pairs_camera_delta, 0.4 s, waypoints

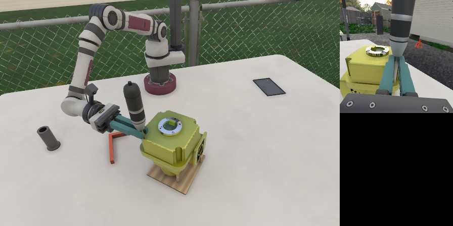R -74 49 493, 89 31 -34, -46 60 -65, 9. Camera 561, -4 -76 -65

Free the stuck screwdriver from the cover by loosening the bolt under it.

position x=-1 y=+0 z=-1 rotation rx=-0.9 ry=-9.7 rz=-7.8 grip=-9
